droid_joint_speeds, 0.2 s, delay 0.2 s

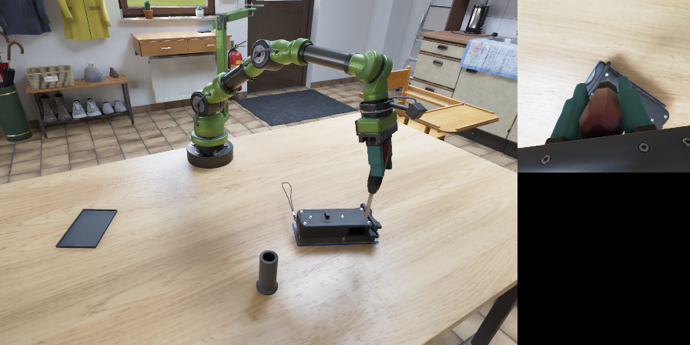R joints 21 48 -17 43 -11 86 147, 553 -286 220, 27 -13 -95, -43 -90 0, 34. Camera 453 -982 584, -22 83 -52, 96 28 3

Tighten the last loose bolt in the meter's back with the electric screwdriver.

[0.02, 0.07, 0.00, -0.09, 0.00, 0.02, 0.00, 1.00]
